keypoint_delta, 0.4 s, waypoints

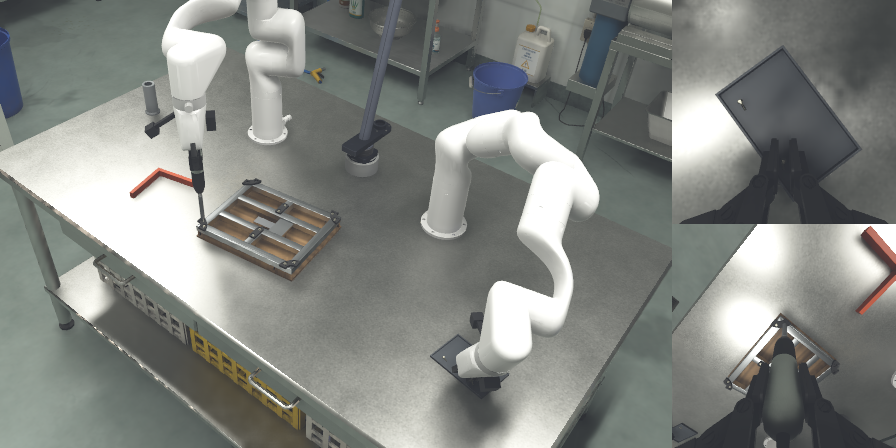R -305 981 1356, 0 100 -1, -16 1 99, 31. L 337 1197 899, -4 90 42, 100 0 9, 11. Camera 1989, 2 66 75, 100 -3 0

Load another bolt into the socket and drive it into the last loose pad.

R501502499495500532505500471 L499504501495500497505500498
